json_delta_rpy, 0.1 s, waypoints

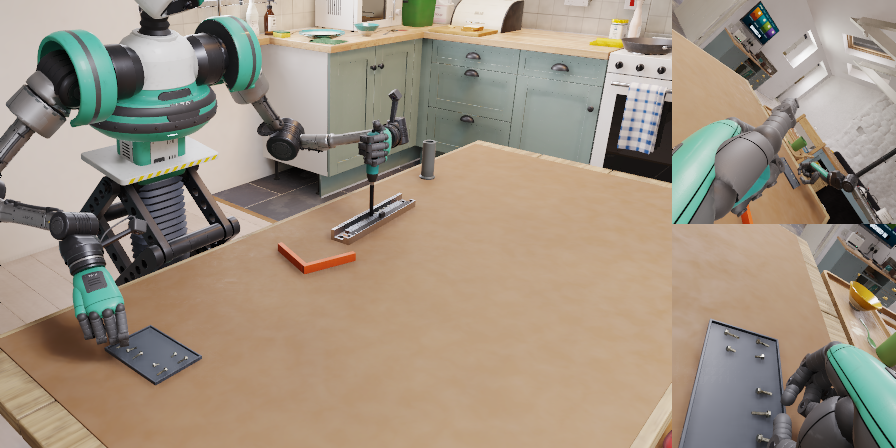R 459 -399 23, 15 6 -99, 93 -36 12, 1, tips 17 35 106, 18 59 108, 6 43 74, -10 41 66, -22 39 60. L 396 283 223, -39 -92 3, -92 39 -3, 0, tips 65 -95 79, 22 -47 82, 5 -45 82, -11 -39 79, -29 -51 78. Base. Camera 1334 -843 658, -60 69 -41, 75 66 1

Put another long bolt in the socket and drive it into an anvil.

{"right": {"position": {"x": 0.5, "y": 1.9, "z": -1.8}, "grip": 0.02, "thumb": {"thumb_x": 1.8, "thumb_y": -1.3, "thumb_z": 0.0}, "index": {"index_x": -0.1, "index_y": -0.1, "index_z": -0.1}, "middle": {"middle_x": 0.9, "middle_y": 0.2, "middle_z": -0.6}, "ring": {"ring_x": 0.0, "ring_y": 0.2, "ring_z": -0.6}, "little": {"little_x": 0.2, "little_y": 0.1, "little_z": 0.0}}, "left": {"position": {"x": 1.4, "y": 0.7, "z": -3.1}, "rotation": {"roll": -0.5, "pitch": 0.6, "yaw": 0.0}, "thumb": {"thumb_x": -0.7, "thumb_y": -0.1, "thumb_z": 0.4}, "index": {"index_x": 0.0, "index_y": 0.3, "index_z": -3.2}, "middle": {"middle_x": 0.0, "middle_y": -0.4, "middle_z": -3.5}, "ring": {"ring_x": -0.2, "ring_y": -1.4, "ring_z": -3.0}, "little": {"little_x": -0.2, "little_y": -1.0, "little_z": 0.4}}, "base": {"forward": 0.2, "left": -0.7, "turn_left": 0.0}}
